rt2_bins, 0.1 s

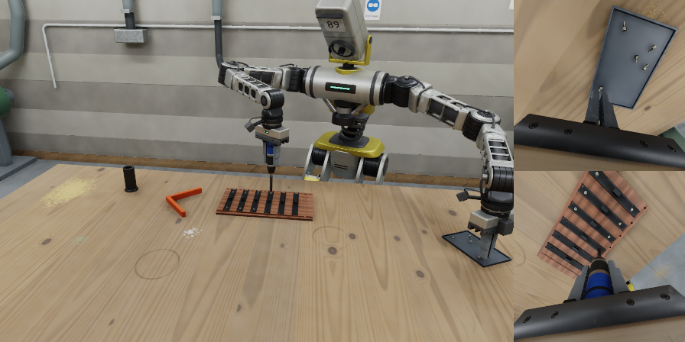R 449 -104 141, -1 1 -100, -26 -97 0, 32. L 479 553 30, 3 4 -100, -78 62 0, 4. Base. Camera 1491 454 623, -79 -46 -40, -51 86 1

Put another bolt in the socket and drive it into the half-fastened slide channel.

0 128 128 127 128 128 128 205 128 128 128 128 128 128 239 128 128 128
